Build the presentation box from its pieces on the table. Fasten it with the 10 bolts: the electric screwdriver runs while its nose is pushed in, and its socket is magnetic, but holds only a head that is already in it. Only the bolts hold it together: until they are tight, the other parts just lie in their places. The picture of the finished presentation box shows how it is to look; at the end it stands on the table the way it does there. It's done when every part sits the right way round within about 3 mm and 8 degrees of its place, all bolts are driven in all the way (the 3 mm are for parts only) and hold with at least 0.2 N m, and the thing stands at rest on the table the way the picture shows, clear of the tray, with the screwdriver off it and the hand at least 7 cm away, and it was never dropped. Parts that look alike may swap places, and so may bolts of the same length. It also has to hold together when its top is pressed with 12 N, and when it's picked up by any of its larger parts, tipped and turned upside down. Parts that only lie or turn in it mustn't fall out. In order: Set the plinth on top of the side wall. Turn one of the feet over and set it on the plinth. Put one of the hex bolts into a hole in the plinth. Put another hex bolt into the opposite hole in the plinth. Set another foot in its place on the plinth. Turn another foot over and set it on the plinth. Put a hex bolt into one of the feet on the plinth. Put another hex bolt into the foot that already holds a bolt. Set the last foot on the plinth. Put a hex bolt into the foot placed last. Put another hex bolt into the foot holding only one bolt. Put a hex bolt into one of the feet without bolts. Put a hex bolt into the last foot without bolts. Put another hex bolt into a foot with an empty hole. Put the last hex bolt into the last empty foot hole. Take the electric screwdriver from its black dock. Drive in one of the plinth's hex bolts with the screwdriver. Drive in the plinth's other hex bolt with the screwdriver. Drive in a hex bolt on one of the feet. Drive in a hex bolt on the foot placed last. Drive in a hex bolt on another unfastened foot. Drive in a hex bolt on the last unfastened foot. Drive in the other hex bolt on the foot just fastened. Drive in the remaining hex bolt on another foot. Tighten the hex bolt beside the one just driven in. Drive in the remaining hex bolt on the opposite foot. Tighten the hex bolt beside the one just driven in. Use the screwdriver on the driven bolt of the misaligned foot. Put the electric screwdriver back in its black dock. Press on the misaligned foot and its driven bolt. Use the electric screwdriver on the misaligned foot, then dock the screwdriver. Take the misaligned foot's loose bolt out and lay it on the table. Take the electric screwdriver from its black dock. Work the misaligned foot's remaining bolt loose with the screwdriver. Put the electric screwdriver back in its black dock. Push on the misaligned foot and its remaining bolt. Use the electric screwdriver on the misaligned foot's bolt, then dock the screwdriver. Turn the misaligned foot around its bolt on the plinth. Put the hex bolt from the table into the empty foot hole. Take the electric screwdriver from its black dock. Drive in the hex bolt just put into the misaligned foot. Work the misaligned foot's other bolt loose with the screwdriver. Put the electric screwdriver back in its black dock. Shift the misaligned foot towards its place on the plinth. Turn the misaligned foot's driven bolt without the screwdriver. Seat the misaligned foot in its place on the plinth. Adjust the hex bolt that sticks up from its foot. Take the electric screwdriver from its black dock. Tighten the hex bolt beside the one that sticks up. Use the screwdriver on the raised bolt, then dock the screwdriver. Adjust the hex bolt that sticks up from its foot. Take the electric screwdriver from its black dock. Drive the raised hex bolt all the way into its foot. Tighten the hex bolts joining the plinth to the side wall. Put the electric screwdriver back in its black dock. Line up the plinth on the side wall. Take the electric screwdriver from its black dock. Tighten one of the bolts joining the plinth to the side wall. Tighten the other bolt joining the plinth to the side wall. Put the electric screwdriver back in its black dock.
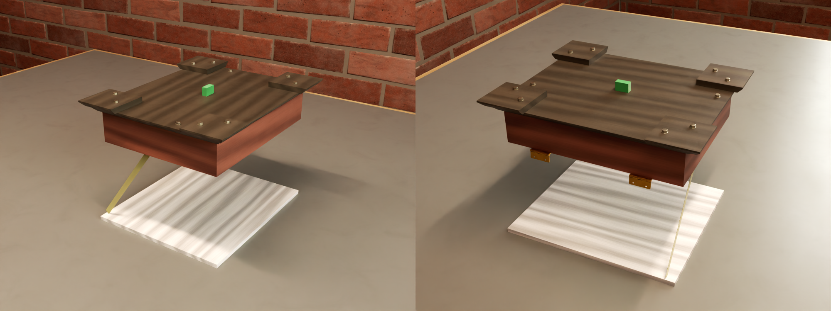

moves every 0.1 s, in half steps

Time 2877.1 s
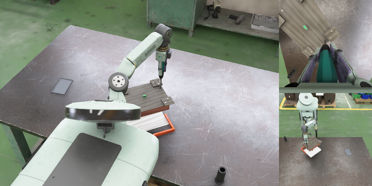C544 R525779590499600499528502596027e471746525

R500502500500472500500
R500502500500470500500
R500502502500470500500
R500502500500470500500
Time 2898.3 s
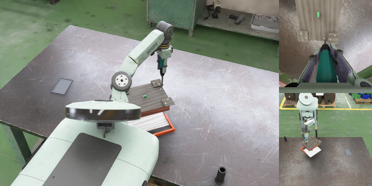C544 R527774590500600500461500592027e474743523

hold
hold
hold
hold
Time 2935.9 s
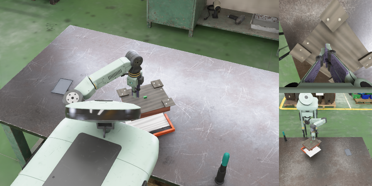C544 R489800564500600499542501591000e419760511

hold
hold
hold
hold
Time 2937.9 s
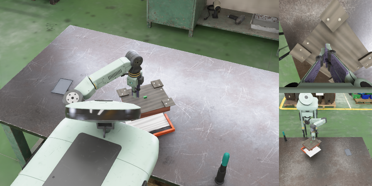C544 R489800564500600499542501591000e419760511

hold
R496500501
R490498504
R479496508
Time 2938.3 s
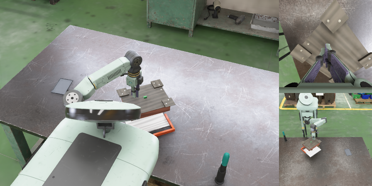C544 R488800565500600499543501591000e419760511

R467496510
R459496511
R460494513
R460494515
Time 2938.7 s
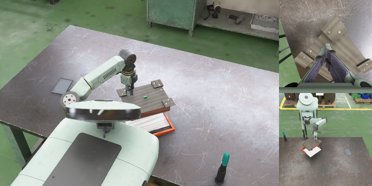C544 R480799567500600499542501591000e416761508

R462496515
R468496512
R477498506
R488498502
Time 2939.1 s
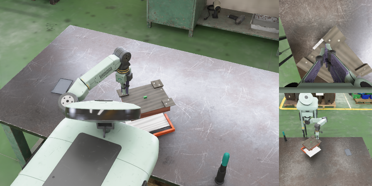C544 R474798569500600499542501591000e414761506

R496500501
hold
hold
hold
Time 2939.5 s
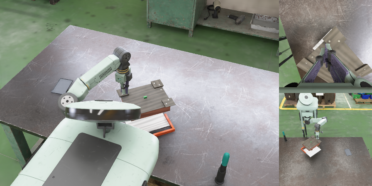C544 R473798570500600499542501591000e414761506

hold
hold
hold
hold
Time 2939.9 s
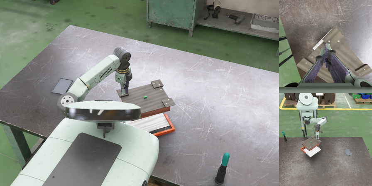C544 R473798570500600499542501591000e414761506

hold
hold
hold
hold
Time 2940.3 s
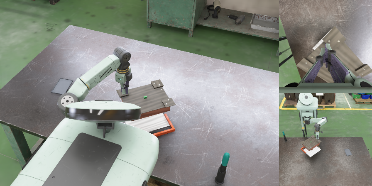C544 R473798570500600499542501591000e414761506

hold
hold
hold
hold
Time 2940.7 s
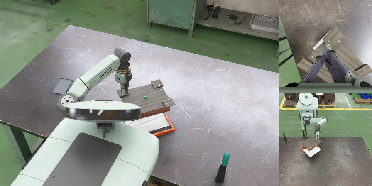C544 R473798570500600499542501591000e414761506

hold
hold
hold
hold
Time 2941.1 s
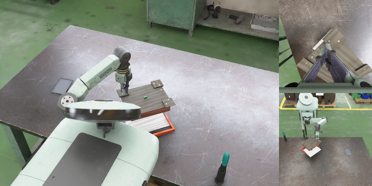C544 R473798570500600499542501591000e414761506

hold
hold
hold
hold
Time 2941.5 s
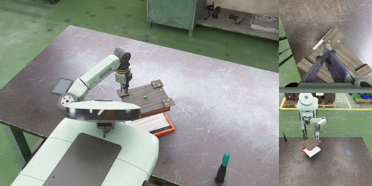C544 R474798570500600499542501591000e414761506

hold
hold
hold
hold
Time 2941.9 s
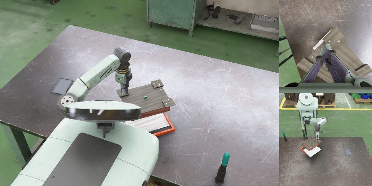C544 R474798570500600499542501591000e414761506

hold
hold
hold
hold
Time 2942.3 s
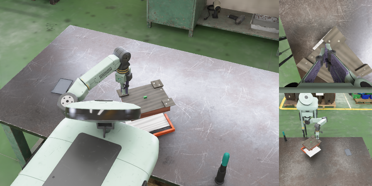C544 R473798570500600499542501591000e414761506

hold
hold
hold
hold
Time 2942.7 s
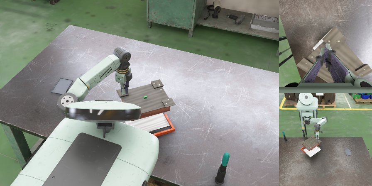C544 R473798570500600499542501591000e414761506

hold
hold
hold
hold
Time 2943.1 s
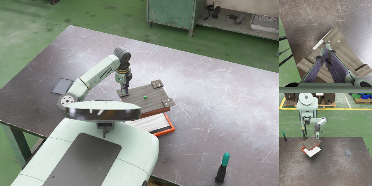C544 R473798570500600499542501591000e414761506

hold
hold
hold
hold
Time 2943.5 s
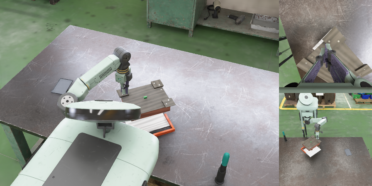C544 R473798570500600499542501591000e414761506

hold
hold
hold
hold
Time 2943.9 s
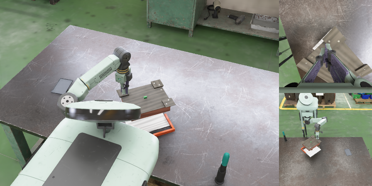C544 R473798570500600499542501591000e414761506

hold
hold
hold
hold
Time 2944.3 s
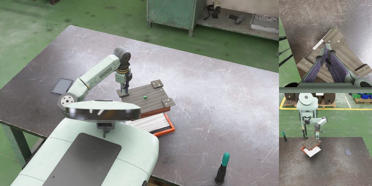C544 R473798570500600499542501591000e414761506

hold
hold
hold
R502500500
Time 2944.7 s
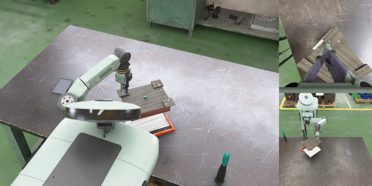C544 R474798570500600499542501591000e414761506

R510500496
R519502493
R534504488
R544506484
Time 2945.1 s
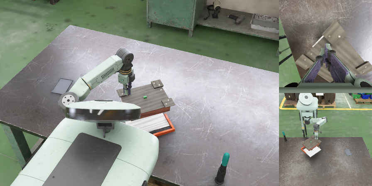C544 R477799568500600499542501591000e415760507

R550506481
R548508482
R542514483
R529520489
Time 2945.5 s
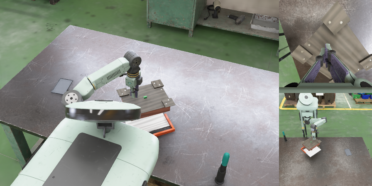C544 R488801564500600499542501591000e418760510

R515524493
R506524499
R500520500
R500514500
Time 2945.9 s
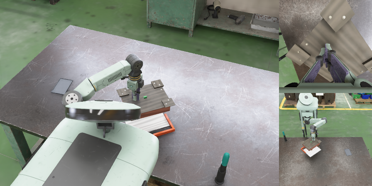C544 R489806564500600499542501591000e418762510

hold
hold
R500500500
hold
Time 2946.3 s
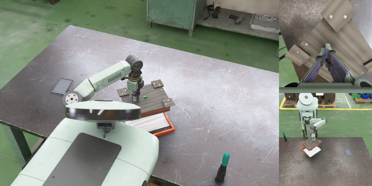C544 R489806563500600499542501591000e418762510

hold
hold
hold
hold
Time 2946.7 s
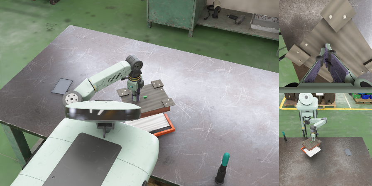C544 R489806563500600499542501591000e418762510

hold
R500504500
hold
R500506500e498510502
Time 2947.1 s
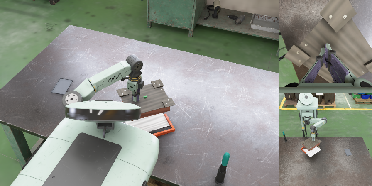C544 R489807563500600499542501591000e418762510

hold
R500504500
R500504500
R500506500
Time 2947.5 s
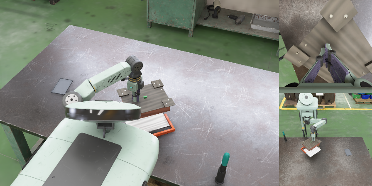C544 R489808563500600499542501591000e418764511

hold
R500500500
hold
hold
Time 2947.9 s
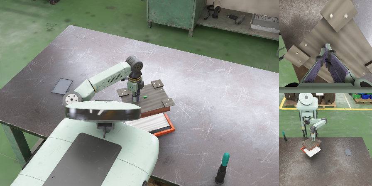C544 R489808563500600499542501591000e418763511

hold
hold
hold
hold
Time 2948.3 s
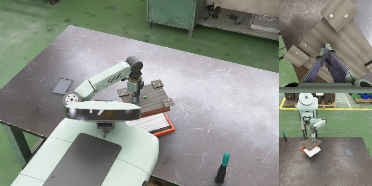C544 R489808563500600499542501591000e418763511

hold
hold
hold
hold
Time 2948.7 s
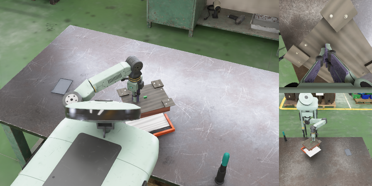C544 R489808563500600499542501591000e417763511

hold
hold
hold
hold
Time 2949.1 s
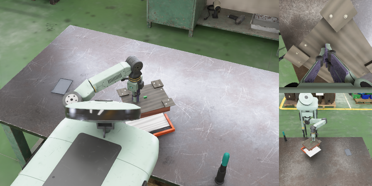C544 R489808563500600499542501591000e418763511

hold
hold
hold
R500496502
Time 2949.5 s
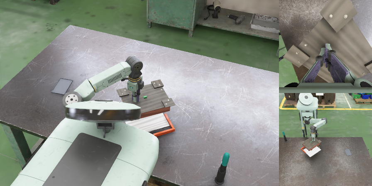C544 R489808563500600499542501591000e418763511

R500500502
R500502500
hold
hold
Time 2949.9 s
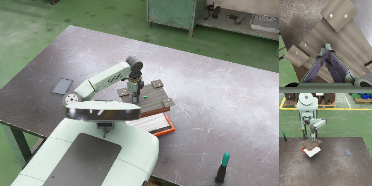C544 R489808563500600499542501591000e418763511

hold
hold
hold
hold
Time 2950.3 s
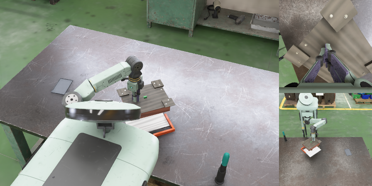C544 R489808563500600499542501591000e418763511

hold
hold
hold
hold
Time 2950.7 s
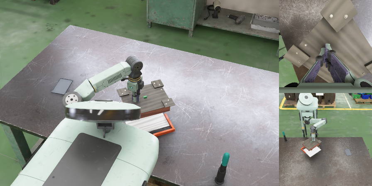C544 R489808563500600499542501591000e418763511

hold
hold
hold
hold
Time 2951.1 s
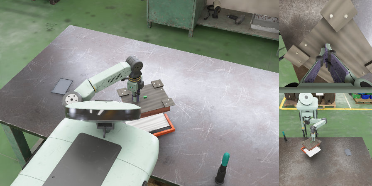C544 R489808563500600499542501591000e418763511

hold
hold
hold
hold
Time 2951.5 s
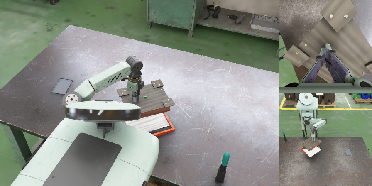C544 R489808563500600499542501591000e418763511

hold
hold
hold
hold
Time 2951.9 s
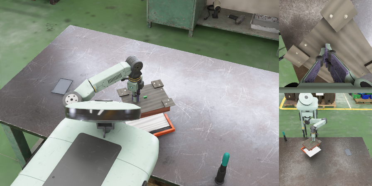C544 R489808563500600499542501591000e418763511

R500502500
R500504500
hold
hold
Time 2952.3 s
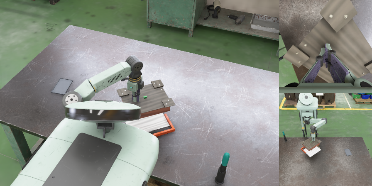C544 R489808563500600499542501591000e418763511

hold
R500504500
hold
hold
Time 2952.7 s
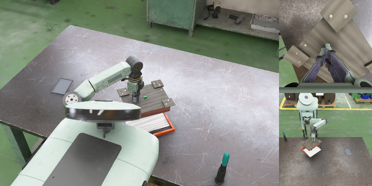C544 R489808563500600499542501591000e418763511

hold
R500500500
hold
R500504500
